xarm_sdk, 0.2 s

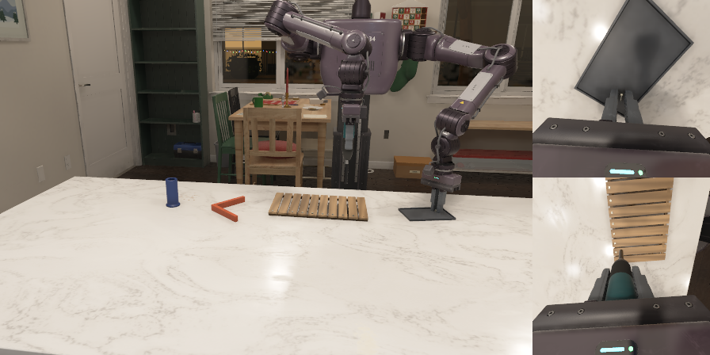R 527 -35 997, 0 0 -100, -100 -1 0, 33. L 440 262 775, 0 -1 -100, -72 -70 0, 10. Base. Camera 1772 -85 1273, -94 -15 -30, -16 99 0
right.set_servo_cartesian([527.1, -35.1, 997.4, 180.0, -0.2, -89.7])
right.set_gripper_position(256)
left.set_servo_cartesian([439.9, 261.8, 775.4, 179.9, -0.4, -45.6])
left.set_gripper_position(79)
base.move(0.0, 0.0, 0.0)

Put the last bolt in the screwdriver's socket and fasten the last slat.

right.set_servo_cartesian([526.7, -35.2, 998.8, 180.0, -0.2, -89.7])
right.set_gripper_position(0)
left.set_servo_cartesian([438.3, 263.1, 775.4, 180.0, -0.4, -45.6])
base.move(0.0, -0.2, 0.0)
